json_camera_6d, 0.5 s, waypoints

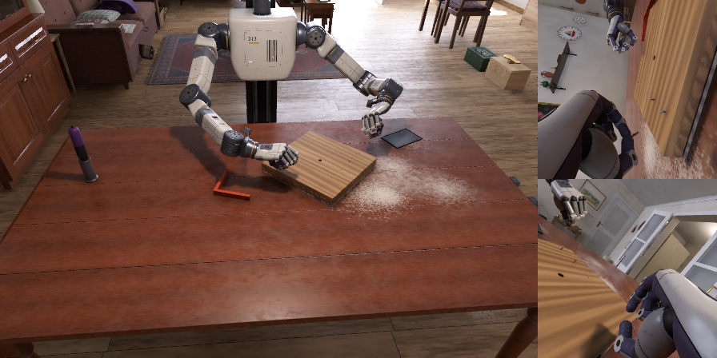R 79 -41 1306, 62 67 41, 77 -41 -49, 4, tips 18 33 106, 18 61 108, 7 44 74, -10 40 66, -21 39 60. L 394 -153 1409, 9 99 -11, 88 -2 48, 0, tips 18 -41 107, 19 -54 107, 6 -44 70, -10 -41 62, -21 -39 56. Base. Camera 856, 0 -78 -62
{"right": {"position": [0.079, -0.041, 1.306], "rotation": [0.158, -0.617, 0.771, 0.772, -0.409, -0.486], "gripper": 0.004, "thumb": [0.018, 0.033, 0.106], "index": [0.018, 0.061, 0.108], "middle": [0.007, 0.044, 0.074], "ring": [-0.010, 0.040, 0.066], "little": [-0.021, 0.039, 0.060]}, "left": {"position": [0.394, -0.153, 1.409], "rotation": [-0.469, 0.136, 0.873, 0.879, -0.024, 0.476], "gripper": 0.000, "thumb": [0.018, -0.041, 0.107], "index": [0.019, -0.054, 0.107], "middle": [0.006, -0.044, 0.070], "ring": [-0.010, -0.041, 0.062], "little": [-0.021, -0.039, 0.056]}, "base": [0.000, 0.000, 0.000]}

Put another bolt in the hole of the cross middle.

{"right": {"position": [0.079, -0.040, 1.306], "rotation": [0.158, -0.617, 0.771, 0.772, -0.409, -0.486], "gripper": 0.004, "thumb": [0.018, 0.033, 0.106], "index": [0.018, 0.061, 0.108], "middle": [0.007, 0.044, 0.074], "ring": [-0.010, 0.040, 0.065], "little": [-0.021, 0.039, 0.060]}, "left": {"position": [0.342, -0.127, 1.374], "rotation": [-0.158, 0.239, 0.958, 0.986, 0.099, 0.138], "gripper": 0.000, "thumb": [0.018, -0.041, 0.106], "index": [0.019, -0.053, 0.106], "middle": [0.006, -0.044, 0.070], "ring": [-0.010, -0.041, 0.062], "little": [-0.021, -0.039, 0.056]}, "base": [0.000, 0.000, 0.000]}
